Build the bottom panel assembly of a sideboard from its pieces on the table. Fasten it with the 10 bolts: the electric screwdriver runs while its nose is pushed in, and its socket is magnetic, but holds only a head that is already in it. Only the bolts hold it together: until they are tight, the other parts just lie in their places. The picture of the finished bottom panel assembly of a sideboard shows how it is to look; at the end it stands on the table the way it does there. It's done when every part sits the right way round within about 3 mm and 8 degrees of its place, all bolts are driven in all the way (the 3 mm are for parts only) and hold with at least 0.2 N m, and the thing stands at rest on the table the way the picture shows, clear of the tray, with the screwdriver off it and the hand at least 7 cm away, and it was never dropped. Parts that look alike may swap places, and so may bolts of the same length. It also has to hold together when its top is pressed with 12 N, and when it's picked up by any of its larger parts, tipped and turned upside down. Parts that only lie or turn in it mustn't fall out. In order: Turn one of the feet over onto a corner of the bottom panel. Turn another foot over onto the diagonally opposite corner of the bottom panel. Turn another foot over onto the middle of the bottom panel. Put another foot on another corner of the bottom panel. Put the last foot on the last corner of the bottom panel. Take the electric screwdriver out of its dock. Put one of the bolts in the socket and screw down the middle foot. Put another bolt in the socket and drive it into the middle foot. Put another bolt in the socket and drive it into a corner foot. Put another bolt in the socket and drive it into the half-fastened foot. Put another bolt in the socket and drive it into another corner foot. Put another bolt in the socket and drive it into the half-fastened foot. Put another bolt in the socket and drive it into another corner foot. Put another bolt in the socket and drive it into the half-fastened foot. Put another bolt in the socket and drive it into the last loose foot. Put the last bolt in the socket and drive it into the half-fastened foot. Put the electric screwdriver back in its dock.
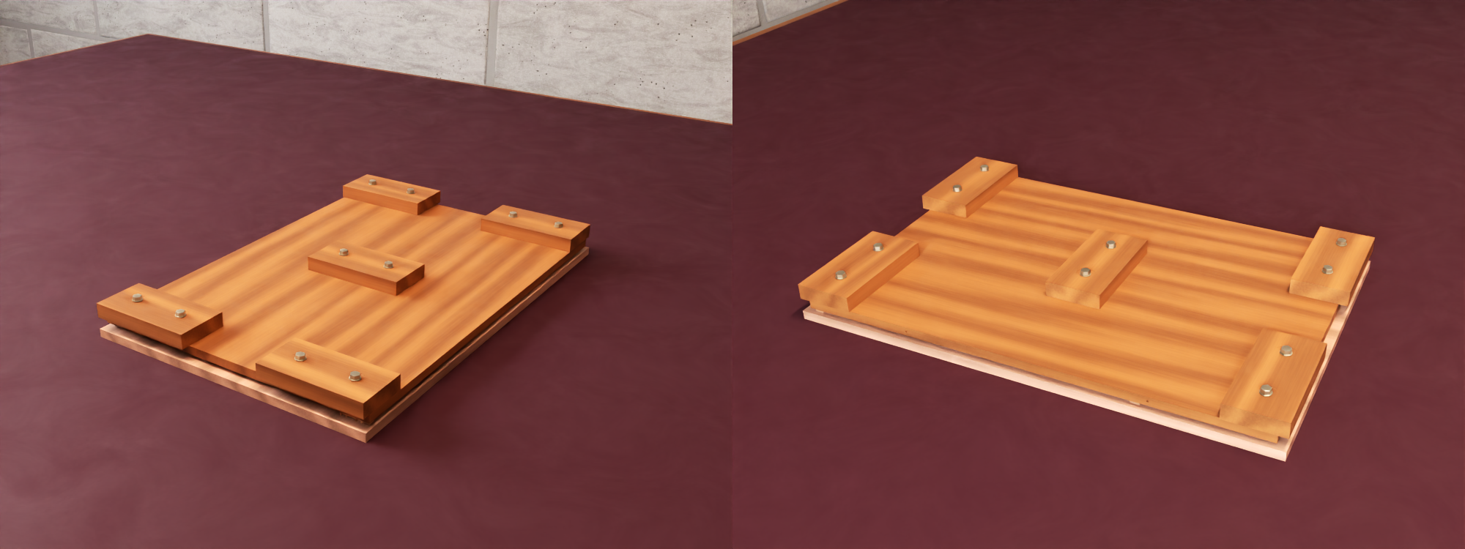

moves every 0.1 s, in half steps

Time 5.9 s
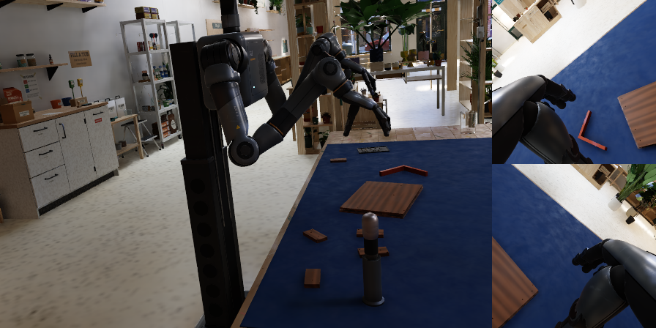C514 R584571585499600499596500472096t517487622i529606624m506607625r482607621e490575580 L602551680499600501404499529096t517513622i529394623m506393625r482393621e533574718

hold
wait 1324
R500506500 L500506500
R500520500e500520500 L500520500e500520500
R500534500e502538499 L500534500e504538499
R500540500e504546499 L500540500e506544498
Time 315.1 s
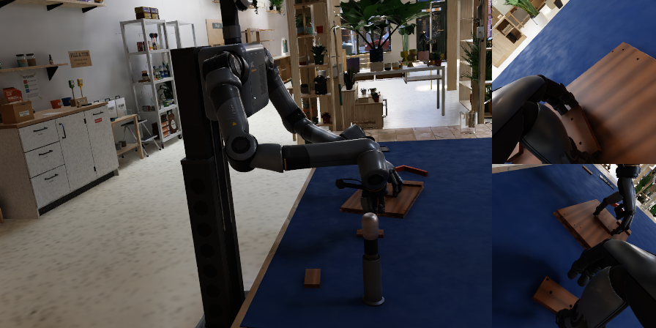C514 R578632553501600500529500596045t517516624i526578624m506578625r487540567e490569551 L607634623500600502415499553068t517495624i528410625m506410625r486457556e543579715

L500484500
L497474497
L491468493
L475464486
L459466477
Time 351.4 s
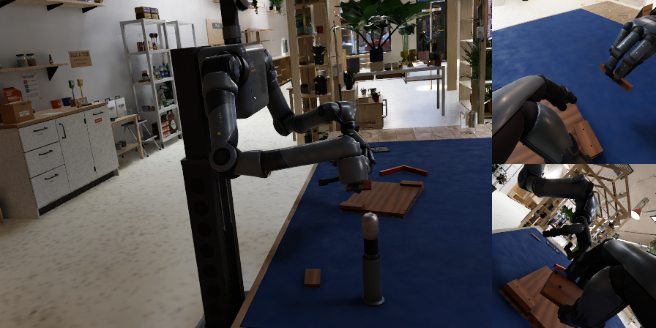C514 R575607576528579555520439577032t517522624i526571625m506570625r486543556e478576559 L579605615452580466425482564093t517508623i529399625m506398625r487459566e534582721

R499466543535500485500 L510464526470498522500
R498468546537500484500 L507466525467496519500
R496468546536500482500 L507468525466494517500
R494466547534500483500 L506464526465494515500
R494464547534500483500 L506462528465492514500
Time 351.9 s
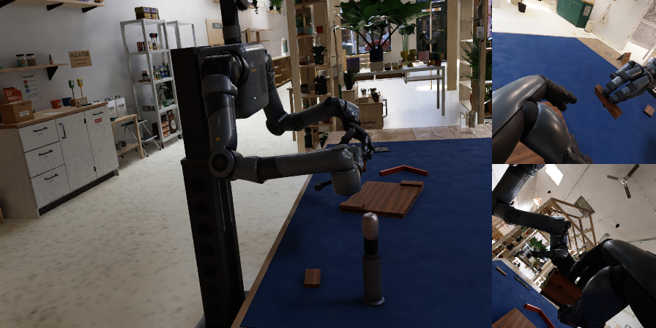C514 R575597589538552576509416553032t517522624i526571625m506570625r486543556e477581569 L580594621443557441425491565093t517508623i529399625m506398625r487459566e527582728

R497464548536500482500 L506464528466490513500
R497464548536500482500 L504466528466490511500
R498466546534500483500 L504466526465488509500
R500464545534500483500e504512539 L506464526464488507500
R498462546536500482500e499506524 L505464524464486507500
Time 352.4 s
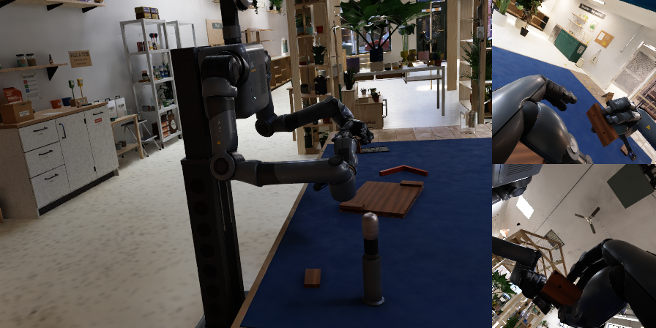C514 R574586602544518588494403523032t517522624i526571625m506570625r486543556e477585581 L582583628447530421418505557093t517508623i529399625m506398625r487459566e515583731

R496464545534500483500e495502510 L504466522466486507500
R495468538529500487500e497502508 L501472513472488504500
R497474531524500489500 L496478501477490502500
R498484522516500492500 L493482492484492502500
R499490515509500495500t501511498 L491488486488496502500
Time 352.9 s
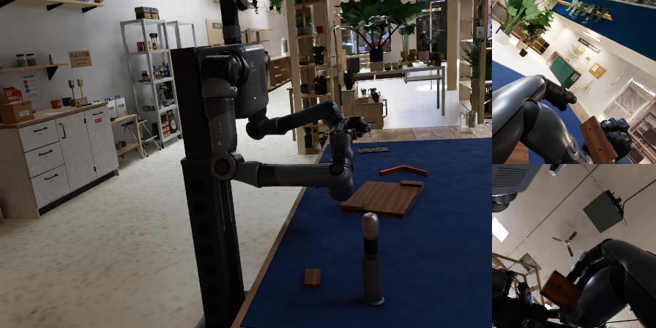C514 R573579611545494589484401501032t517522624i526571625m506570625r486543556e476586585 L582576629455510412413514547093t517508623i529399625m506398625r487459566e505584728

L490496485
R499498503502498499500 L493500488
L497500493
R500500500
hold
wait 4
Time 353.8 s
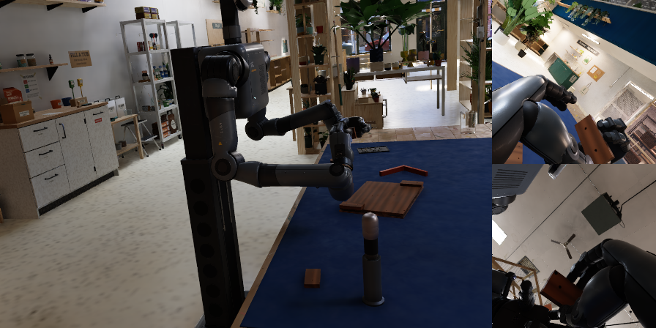C514 R573578611544492589483401500032t517522624i526571625m506570625r486543556e477587586 L581576627454509411413514546093t517508623i529399625m506398625r487459566e504584726

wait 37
Rm500494498 L497500499500498500500
L496500495
L493500488
L490502478501498502500
L485504472501496502500e483502483
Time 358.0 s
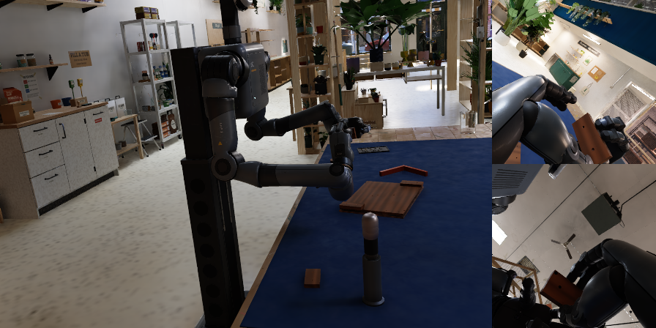C514 R573578611544492589483401500032t517522624i526571625m506570625r486543556e477587586 L579576624456508411412514545093t517508623i529399625m506398625r487459566e503585725

L482504470501496502500
L485502472500496500500t500495500i500503499m500503499
L487502477i500504500m500504500
L492502484t500495500m500504500
L496500491t500496500i500504500m500505500
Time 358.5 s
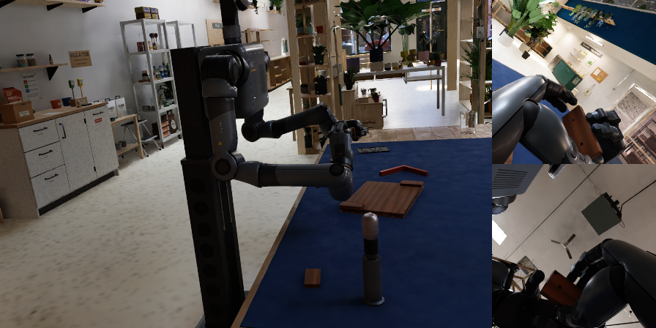C514 R573578611544492589483401500032t517522624i526571625m506570625r486543556e477586586 L576577617458508410411513543085t517503624i528402625m506402625r487459566e500585721

R500500500 L498500494t500495500m500505500
Lt500495500i500504500m500505500
Lt500495500i500504500m500505500
Lt499500500m500505500
Lt500501500i500504500m500505500
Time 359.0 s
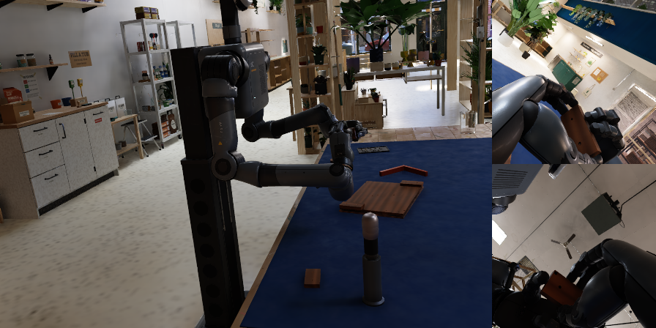C514 R573578611545492589483401500032t517522624i526571625m506570625r486543556e477586586 L575577617458508410411513543074t517498624i528408625m506408625r487459566e500585721

Lt500497500i500499500m500501500
Lt501492501i500501500m500501500r500500499
Lt501487501i500502501m500503500r500500497
Li500504500m500505499
Li500505500r500500497
Lt500490500r500500497
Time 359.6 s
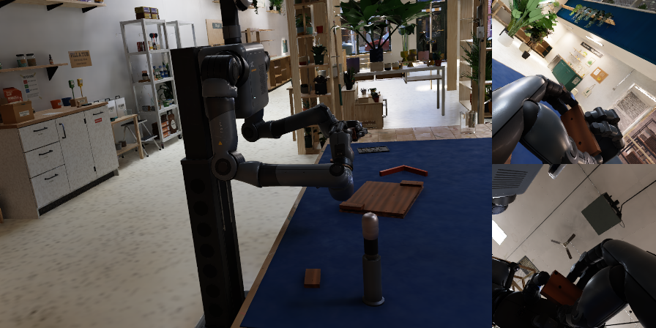C514 R573578611545492589483401500032t517522624i526571625m506570625r486543556e477586586 L575577617458508410411513543071t517496624i528409625m506409624r487459563e500585721

Lm500505500
Lr500500497
Lr500500497
hold
Lr500499498
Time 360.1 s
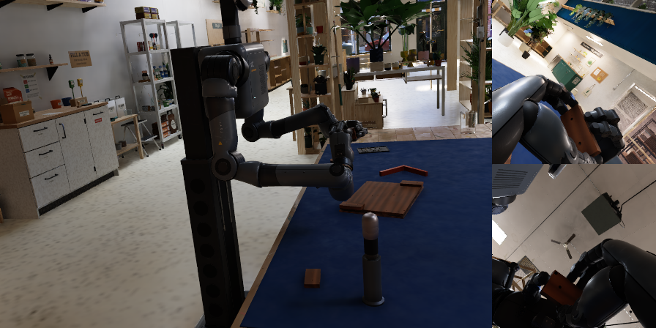C514 R573578611545492589483401500032t517522624i526571625m506570625r486543556e477586586 L575577617458508410411513543071t517497624i528409625m506409624r487459559e500585721

Lr500499498
hold
Lr500499499
hold
Lr500499499
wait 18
Rt500506499i500497499m500497499
Rt500501500i500499500m500499500
Rt500499500i500501500m500501500
Rt500499500i500502500m500502500 Lt501490500
Rt500498500i500503500m500503500
Rt500498500i500503500m500503500
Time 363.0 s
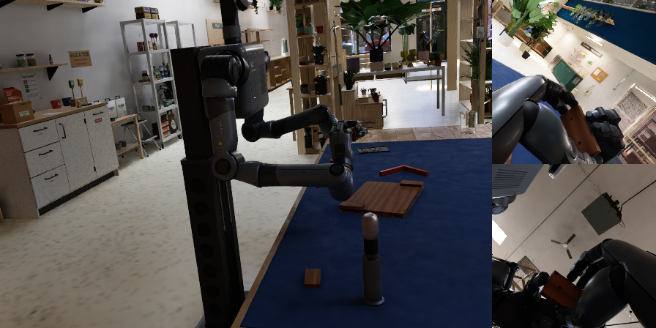C514 R573578611544492589483401500037t517519624i526573625m506572625r486543556e477586586 L576577617458508410411513543071t517497624i528409625m506409624r486457556e500585721

Rt500493500i501507500m500508500r500499503
Rt500492500i501509500m500509500r500498506
Rr500498508
Rr500499506
Rr500500504
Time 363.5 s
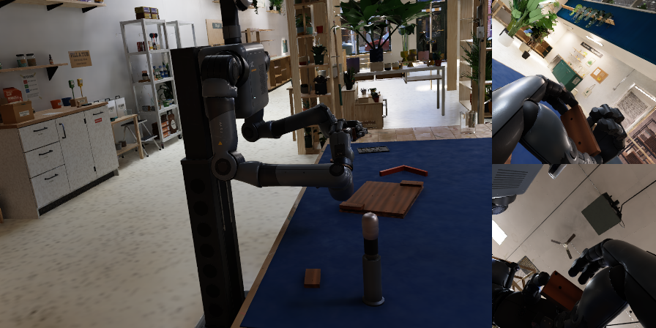C514 R573578611544492589483401500054t516511624i527582625m506582625r487540564e477586586 L576577617458508410411513543071t517497624i528409625m506409624r486457556e500585721

Rr500500502
Rr500500502
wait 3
R499500496 L501500502
R493502488498500501500 L503502503
R484506470494500502500t500495500i500505500m500505500 L507504508504500499500
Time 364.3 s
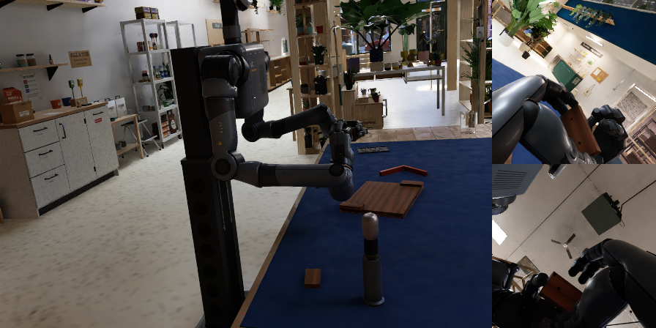C514 R573578610545493589483401500055t516511624i527582625m506582625r487540567e476586585 L576577617458508410411513543071t517497624i528409625m506409624r486457556e500585721

R476508449491500504500t500490500i501511500m500511500 L514506514509500496500
R470512432486500508500t500486500i501514500m500514500e474488454 L519512516516500492500
R464520424478500510500 L525520516524500489500
R463526420473498513500 L527528513529500487500
R467528419466496513500 L527534509530500484500
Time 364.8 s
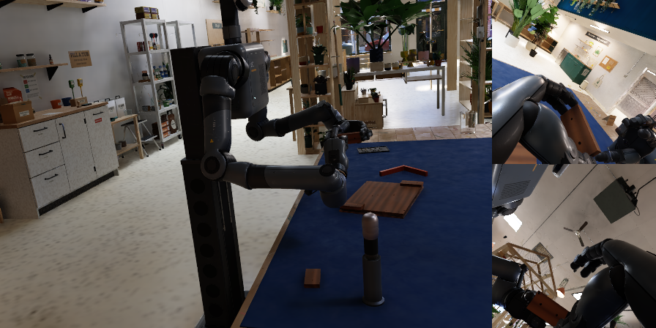C514 R565583592544511589491402517084t516496624i528597625m506597625r487540567e470583574 L581582621459527413412512545071t517497624i528409625m506409624r486457556e505585725

R469532418465496515500 L528538506534500483500
R469536418465498515500e483468440 L527538505534500483500
R468538416465498515500 L527536505534498483500
R465536415465498515500 L529534504534498483500
R463534415465498515500 L529534504536500482500
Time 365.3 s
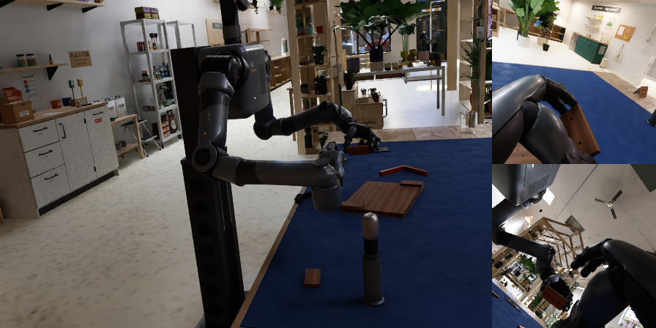C514 R556594569538545581503412547085t516496624i528597625m506597625r487541567e466575559 L589593623466558426413511549071t517496624i528409625m506409624r486457556e514585725

R464534417463498516500 L527534503537500484500
R464534417463496516500 L526536501535500485500
R465534415463496516500e498462456 L526536501534500483500
R465536413465498514500 L526538501536500482500
R463536415465498514500e499456458 L527538498536500482500
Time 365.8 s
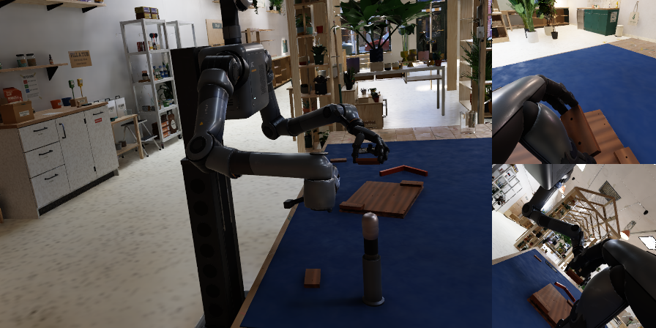C514 R546605545529573562512433574085t516496624i528597625m506597625r487541567e465565548 L596604624476584450415507552071t517496624i528409625m506409624r486457556e523585722

R465536419463498516500e498448456 L527536498534500483500
R467536419463498516500 L526536501534500483500
R465536419463498516500 L527538503534500483500
R465538419463498516500 L529538502534500483500
R465538419463498516500 L527540503532498483500
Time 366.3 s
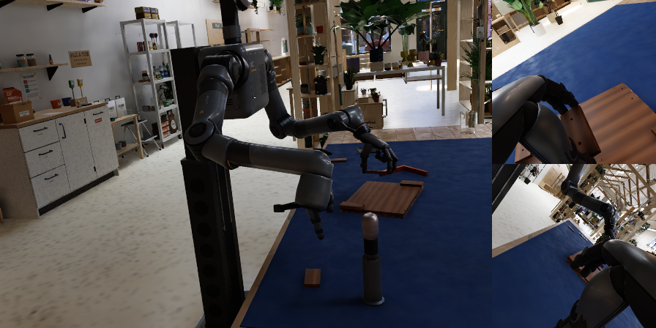C514 R537615522516593534518463591085t516496624i528597625m506597625r487541567e467556539 L604615625490598480416503554071t517496624i528409625m506409624r486457556e531584716

R467540420463498516500 L522542500528500485500
R470540426465498515500 L517544500525500488500
R472542433469498514500 L513546499518500491500
R477544445474498510500 L508542499510500494500
R484542457479498508500 L504532500
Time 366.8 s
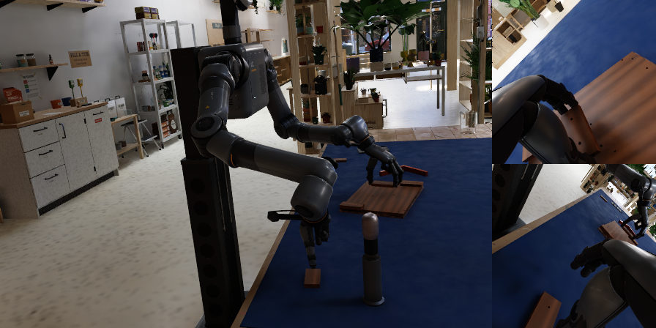C514 R528627502504600506519493598085t516496624i528597625m506597625r487541567e472553537 L609627626500600500416500554071t517496624i528409625m506409624r486457556e534583711

R490534474485498506500 L502520499
R496524489 L498512501500500500500
R497516497
hold
L500500500
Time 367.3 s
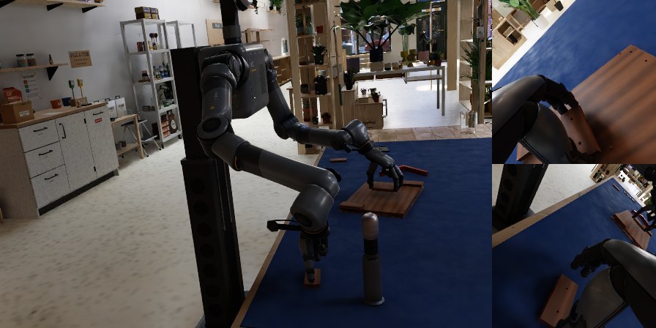C514 R527633498501600500518500598085t516496624i528597625m506597625r487541567e475554537 L609630626500600501416500554071t517496624i528409625m506409624r486457556e534583711

hold
hold
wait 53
L497502499
L497504497499500498500
L496506495
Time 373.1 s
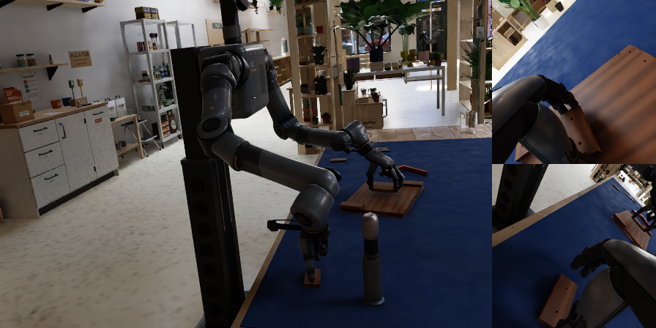C514 R527633498501600500518500598085t516496624i528597625m506597625r487541567e475554537 L609631625501600500416501554071t517496624i528409625m506409624r486457556e534584711

L495506493
L495506493499500498500
L496506495
L497508497
L497506497
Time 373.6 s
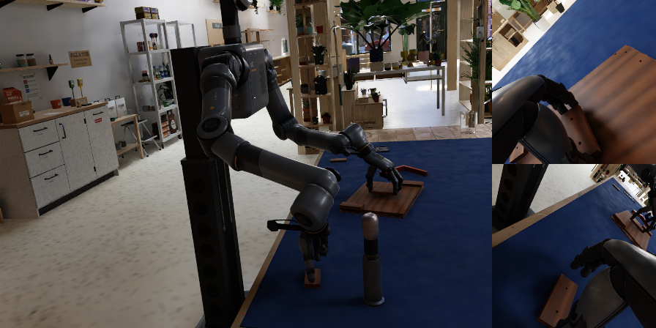C514 R527633498501600500518500598085t516496624i528597625m506597625r487541567e475554537 L608633624502600500416502554071t517496624i528409625m506409624r486457556e533584710

L497506497
L499504498499502498500
L500504500
L500504500500500500500
L500504500
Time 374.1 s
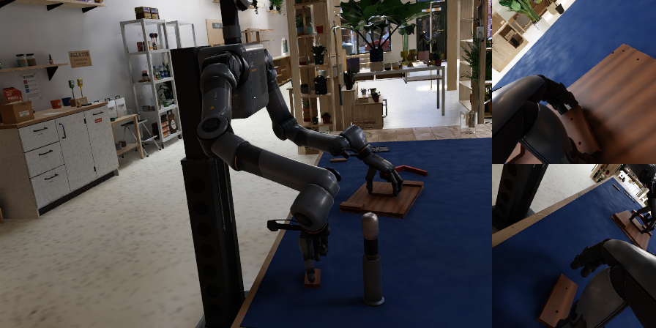C514 R527633498501600500518500598085t516496624i528597625m506597625r487541567e475554537 L608634623503600500416502554071t517496624i528409625m506409624r486457556e532584710

L500504500
L500504500
L498504501
L500500500
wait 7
Lt501492500m500504500
Lt500497500i500502500m500502500
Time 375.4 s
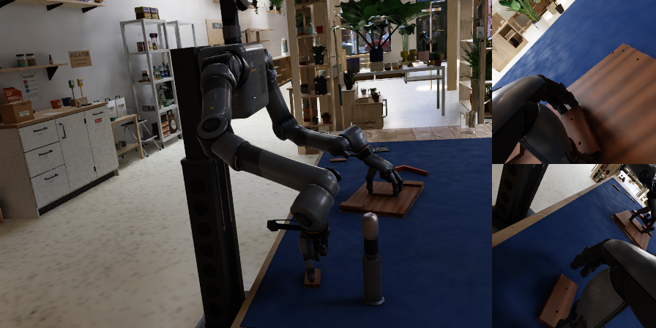C514 R527633498501600500518500598085t516496624i528597625m506597625r487541567e475554537 L608634623502600500416502554072t517497623i528409625m506409624r486457556e532584709

Lt500501500i500499500m500499500
Lt500501500
Lt500501500i500498500m500498500
Lt500502500i500497500m500497500
Lt500505500i500495500m500495500r500500501
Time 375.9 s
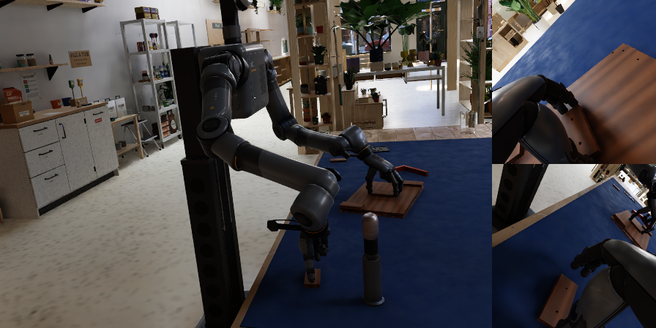C514 R527633498501600500518500598085t516496624i528597625m506597625r487541567e475554537 L608634623502600500416502554077t517499623i528406625m506406624r486457556e532584709

Lt500506500r500501505
Lr500503506
Lr500502507
Lr500501505
Lr500500504
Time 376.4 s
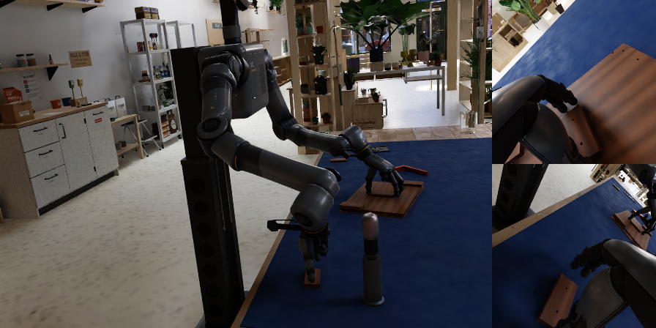C514 R527633498501600500518500598085t516496624i528597625m506597625r487541567e475554537 L608634623503600500416502554086t516505623i528402625m506403624r487460564e532584709

hold
hold
Lr500500501
hold
hold
Lt500499500
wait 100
R500502500
R500506500
R500508500
R500510500
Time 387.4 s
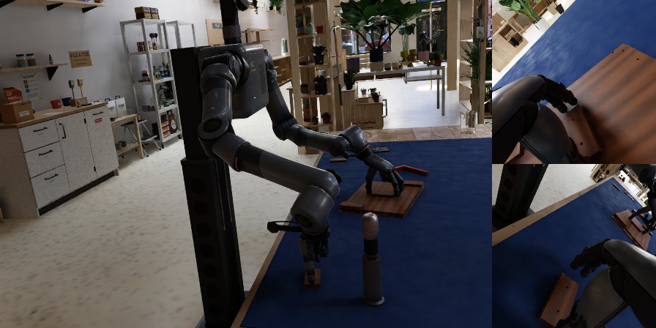C514 R527634498501600500518500598085t516496624i528597625m506597625r487541567e475554537 L608634623503600500416502554085t517504623i528402625m506403624r487460567e532584710

R500512500
R498512501
R498512501500502500500
R498512501
R500510500
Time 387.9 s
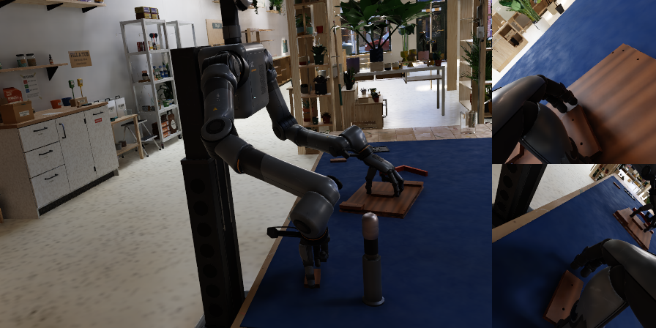C514 R527637498501600500519500598085t516496624i528597625m506597625r487541567e477555538 L608634623503600500416502554085t517504623i528402625m506403624r487460567e532584710

R500508500
R500508500
R500508500
R500506500
R500500500
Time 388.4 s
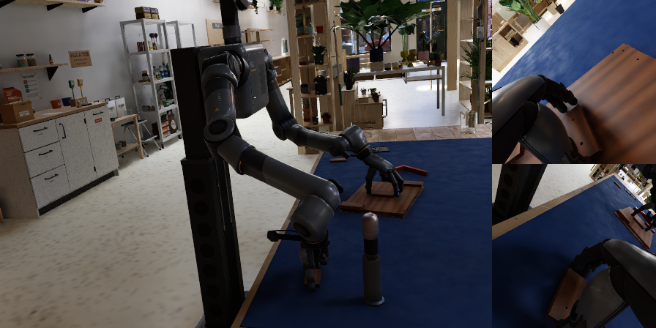C514 R527639498502600500519500598085t516496624i528597625m506597625r487541567e479555538 L608634623503600500416502554085t517504623i528402625m506403624r487460567e532584709

hold
hold
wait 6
Rt501502500i500496500m500497500
Rt501504500i499495500m500495500
Ri499495500
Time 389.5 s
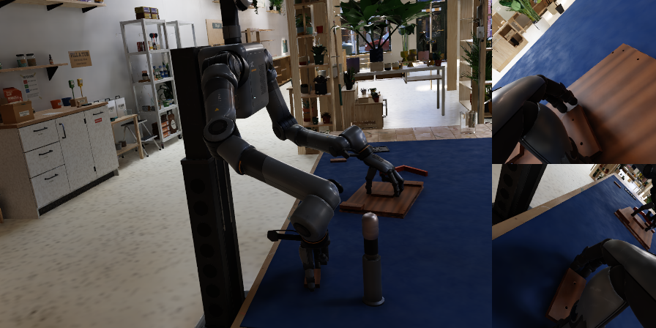C514 R527638498501600500519500598080t517498624i528594625m506595625r487541567e479555538 L608634623503600500416502554085t517504623i528402625m506403624r487460567e532584710

Rt500504500i499495500m500495500
Rt500504500i499495500m500495500
Rt500504500i499495500m500495500
Rt500499500i500500501m500495500
Rt500501500i500499500m500499500
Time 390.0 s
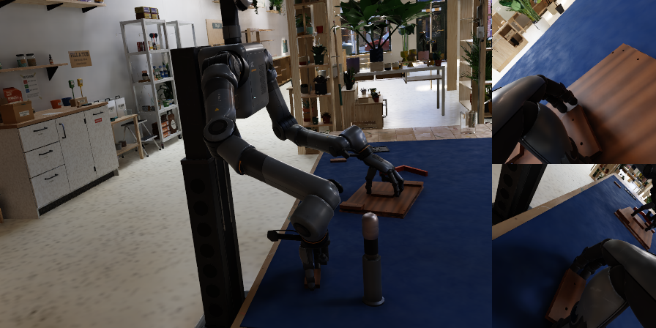C514 R527638498501600500519500598073t517500624i527590625m506590625r487541567e479555538 L608634623503600500416502554085t517504623i528402625m506403624r487460567e532584710

Rt500506501i500497500m500498500r500500499
Rt500512501i500494500m500497500r500500497
Rt500513501m500496500
R500502500t500511500i500494500r500500497
Rr500500497
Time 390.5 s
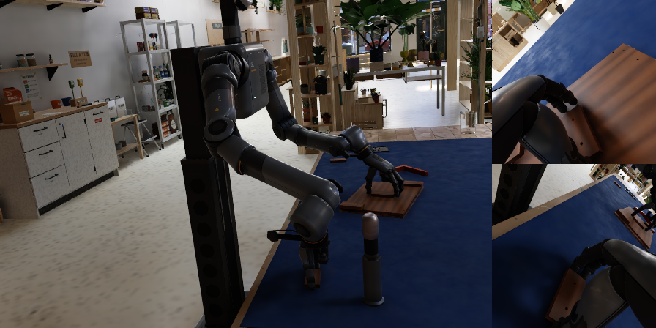C514 R527638497502600500519500598071t516502624i527589625m506590625r487541564e479555538 L608634623503600500416502554085t517504623i528402625m506403624r487460567e532584709

Rt501510500r500500497
Rm500495500r500500497
Rr500500497
hold
R500500500r500501497
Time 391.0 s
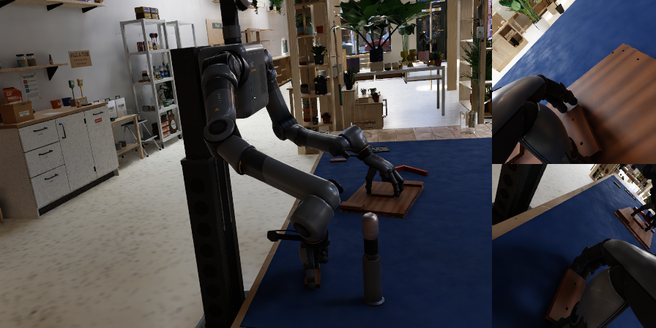C514 R527639498502600500519500598071t517502624i527589625m506590625r487541559e479555538 L608634623503600500416502554085t517504623i528402625m506403624r487460567e532584709

hold
hold
Rr500501499
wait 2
Rr500501500e508522516
Rt502511501
